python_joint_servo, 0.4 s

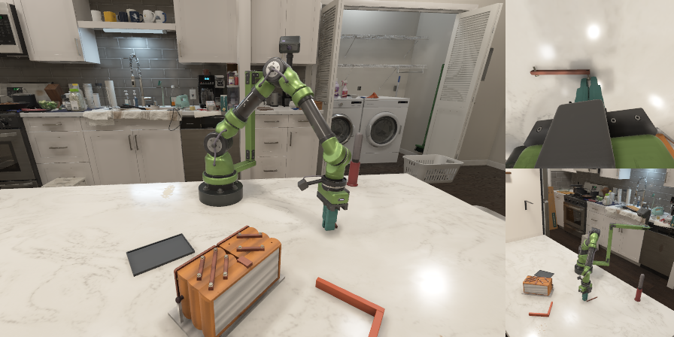R joints -26 37 -25 106 10 48 -74, 414 45 15, 0 0 -100, 76 -65 0, 6. Camera 634 -599 417, -59 74 -33, 78 62 0
arm.servo_j([-0.455, 0.648, -0.437, 1.855, 0.174, 0.841, -1.286])
arm.gripper.move(0.006)

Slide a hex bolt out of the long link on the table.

arm.servo_j([-0.478, 0.628, -0.434, 1.902, 0.183, 0.810, -1.263])
arm.gripper.move(0.000)
